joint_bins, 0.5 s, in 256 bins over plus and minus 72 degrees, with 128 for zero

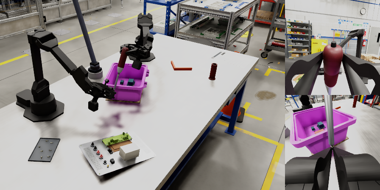R joints 12 3 130 73 61 57, 348 -237 112, 0 85 -52, 100 -2 -4, 2. L joints 53 36 65 114 47 65, 357 -142 309, -9 -98 16, -100 10 0, 35. Camera 1162 -1195 852, -47 72 -52, 83 56 3

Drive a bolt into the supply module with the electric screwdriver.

128 126 128 125 129 133 0 128 128 128 129 129 128 96
